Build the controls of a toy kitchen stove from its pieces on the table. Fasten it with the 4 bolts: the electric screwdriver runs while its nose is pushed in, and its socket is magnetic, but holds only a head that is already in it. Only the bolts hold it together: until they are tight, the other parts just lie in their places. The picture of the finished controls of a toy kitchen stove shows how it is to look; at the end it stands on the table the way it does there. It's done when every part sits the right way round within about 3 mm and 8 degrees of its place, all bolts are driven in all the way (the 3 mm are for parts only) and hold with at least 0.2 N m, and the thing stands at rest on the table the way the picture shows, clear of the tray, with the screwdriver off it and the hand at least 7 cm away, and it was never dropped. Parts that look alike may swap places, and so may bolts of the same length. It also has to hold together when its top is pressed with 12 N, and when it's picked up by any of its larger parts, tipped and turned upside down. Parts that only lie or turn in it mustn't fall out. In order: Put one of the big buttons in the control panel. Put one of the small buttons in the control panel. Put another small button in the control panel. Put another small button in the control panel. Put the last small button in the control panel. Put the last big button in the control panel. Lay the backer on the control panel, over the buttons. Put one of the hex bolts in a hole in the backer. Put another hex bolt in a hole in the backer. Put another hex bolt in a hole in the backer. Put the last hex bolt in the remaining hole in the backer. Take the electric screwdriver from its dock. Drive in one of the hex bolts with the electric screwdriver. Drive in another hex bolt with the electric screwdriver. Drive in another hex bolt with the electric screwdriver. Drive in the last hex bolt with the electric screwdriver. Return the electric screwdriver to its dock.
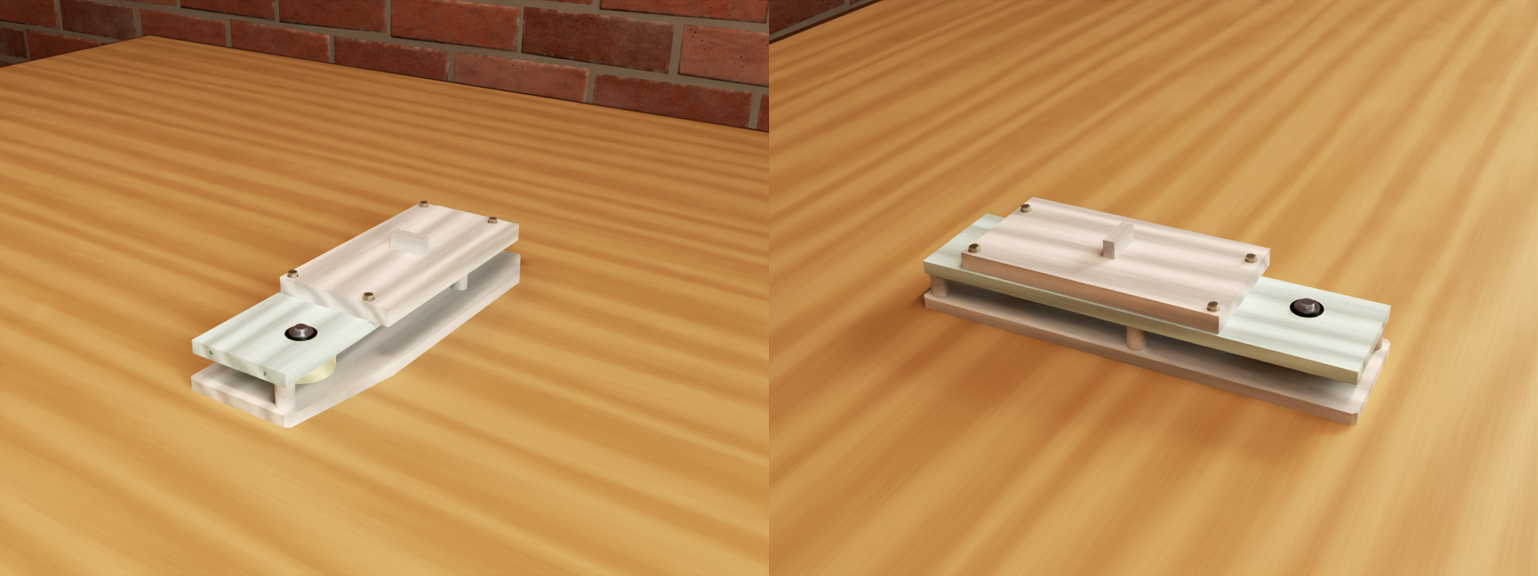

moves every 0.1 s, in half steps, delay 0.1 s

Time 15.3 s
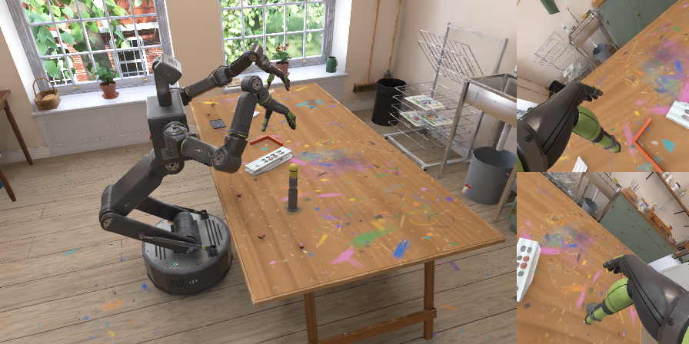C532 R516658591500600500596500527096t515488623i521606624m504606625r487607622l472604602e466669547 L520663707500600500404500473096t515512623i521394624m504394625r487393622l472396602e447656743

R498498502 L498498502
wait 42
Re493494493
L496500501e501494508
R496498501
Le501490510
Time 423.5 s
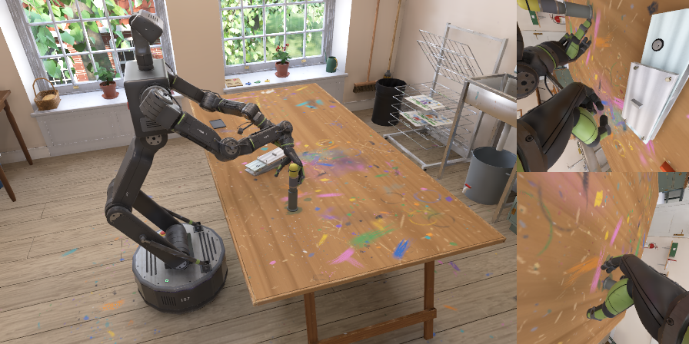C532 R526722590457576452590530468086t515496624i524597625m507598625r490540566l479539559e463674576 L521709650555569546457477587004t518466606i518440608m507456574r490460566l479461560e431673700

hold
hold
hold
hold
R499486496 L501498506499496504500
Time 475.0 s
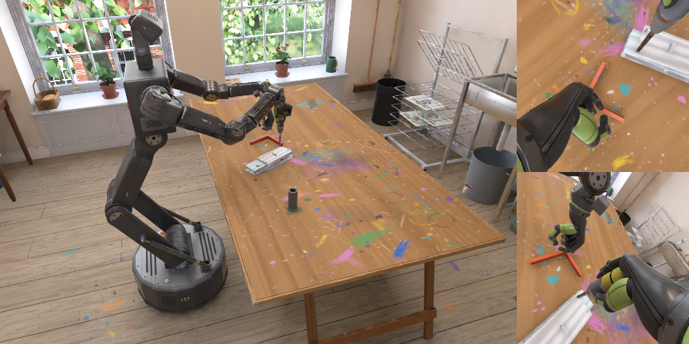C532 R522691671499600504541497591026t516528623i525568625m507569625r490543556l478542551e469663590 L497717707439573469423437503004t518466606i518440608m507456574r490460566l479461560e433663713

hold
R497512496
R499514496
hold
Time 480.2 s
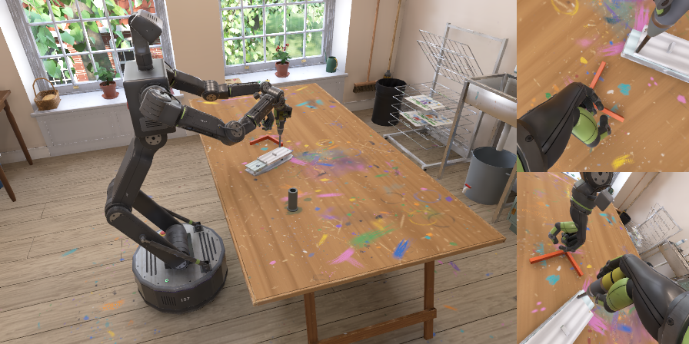C532 R522693672499600504541497591025t510528623i525566624m506570625r490544556l478542551e468663590 L497717707439573469423437503004t518466606i518440608m507456574r490460566l479461560e433663713

Rt512526491
R497514496t507526491m500486495
Ri498487496
hold
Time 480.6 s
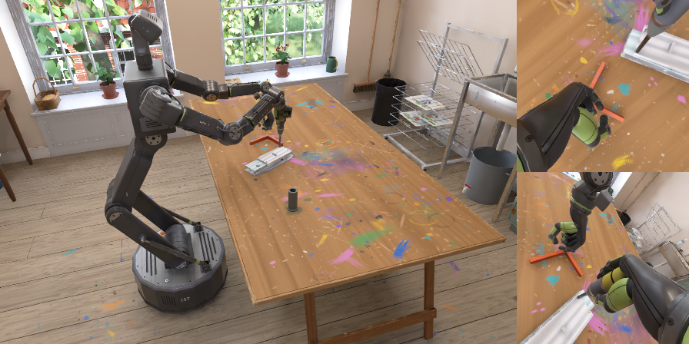C532 R522693672499600504541496591026t515528623i524568625m506569625r490543556l478542551e466666593 L497717707439573469423437503004t518466606i518440608m507456574r490460566l479461560e433663713

hold
hold
Ri497487496
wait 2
R497516494t505526491
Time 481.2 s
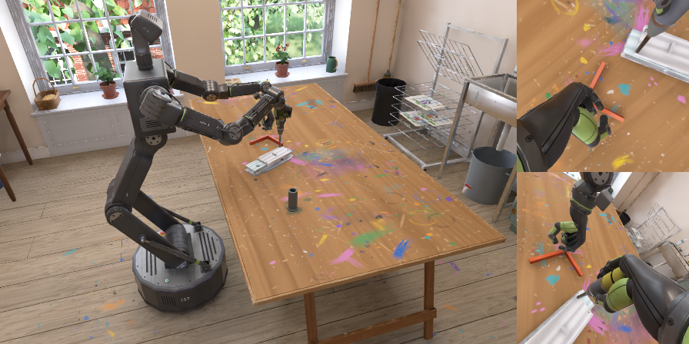C532 R522693672499600504541496591026t515527623i524568625m506569625r490543556l478542551e466666593 L497717707439573469423437503004t518466606i518440608m507456574r490460566l479461560e433663713

hold
hold
R497516496t505526491
hold
hold
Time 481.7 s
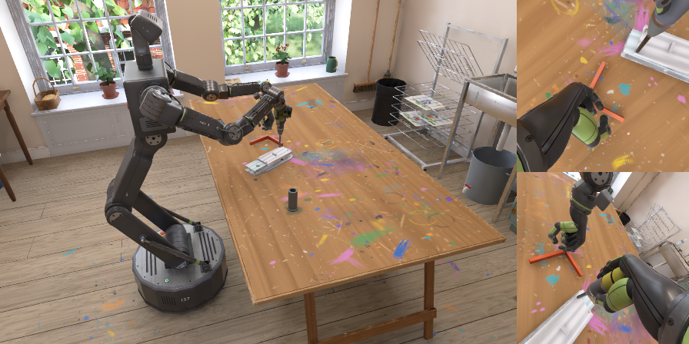C532 R522693671499600504541496591026t515527623i524568625m506569625r490543556l478542551e466666593 L497717707439573469423437503004t518466606i518440608m507456574r490460566l479461560e433663713

hold
Rt505526491
hold
hold
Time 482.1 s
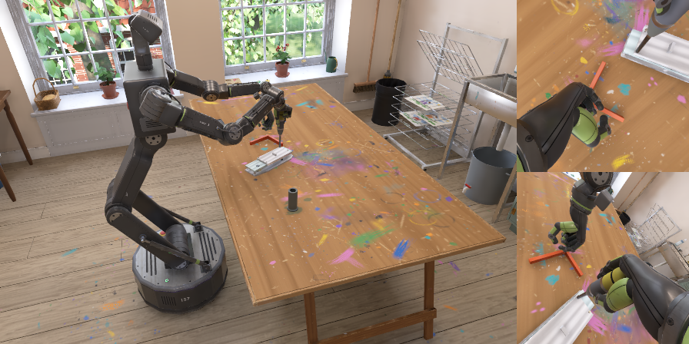C532 R522693671499600504541496591026t515527623i524568625m506569625r490543556l478542551e466666593 L497717707439573469423437503004t518466606i518440608m507456574r490460566l479461560e433663713

hold
Rt505526491
hold
hold
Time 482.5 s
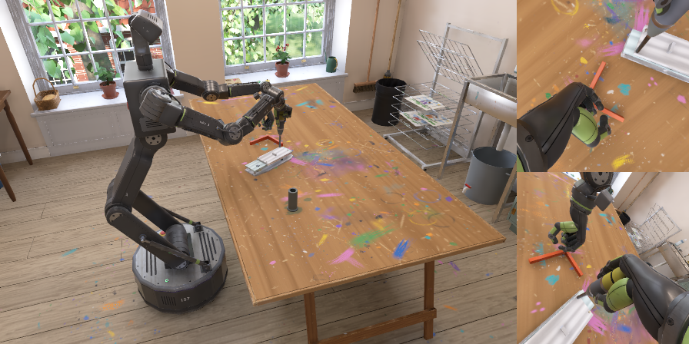C532 R522693671499600504541496591026t516527623i524568625m506569625r490543556l478542551e466666593 L497717707439573469423437503004t518466606i518440608m507456574r490460566l479461560e433663713

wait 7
R497514496
R497510496
R497506496
R497500496
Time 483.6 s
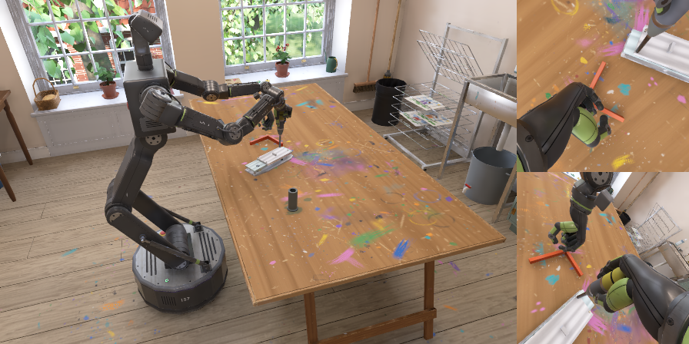C532 R522693671499600504541497591026t516527623i524568625m506569625r490543556l478542551e466666593 L497717707439573469423437503004t518466606i518440608m507456574r490460566l479461560e433663713

R497500496
hold
hold
hold
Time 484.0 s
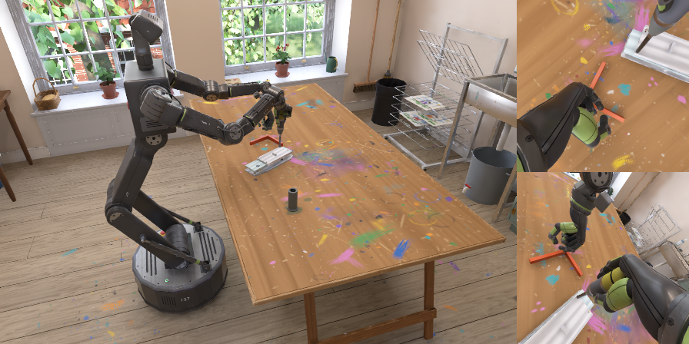C532 R522692671499600504541497591026t516528623i524568625m506569625r490543556l478542551e466666593 L497717707439573469423437503004t518466606i518440608m507456574r490460566l479461560e433663713

R497504496
hold
R497506496
R497508496
R496510497
R496512497
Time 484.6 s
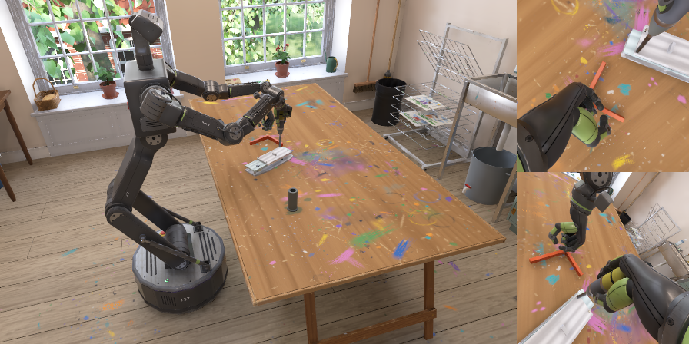C532 R522692671499600504541497591026t514528623i524568625m506570625r490543556l478542551e466666593 L497717707439573469423437503004t518466606i518440608m507456574r490460566l479461560e433663713

R499512496t509526491
R501512494t512527491i498489497
R499512496m499486495
R497514496t505526490
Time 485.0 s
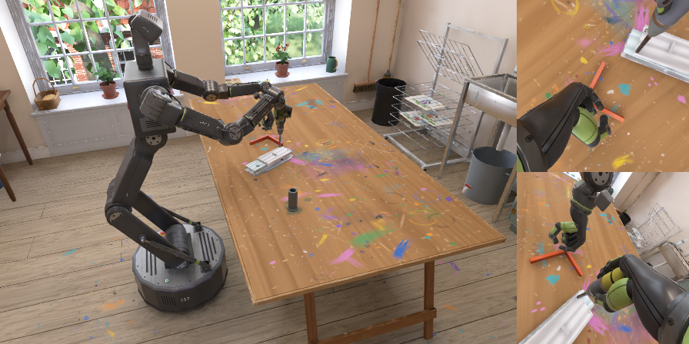C532 R522693671499600504541497591026t517528624i524568625m506569625r490544556l478542551e466666593 L497717707439573469423437503004t518466606i518440608m507456574r490460566l479461560e433663713

Rt503526491i498486496
hold
R497516496t502526491
hold
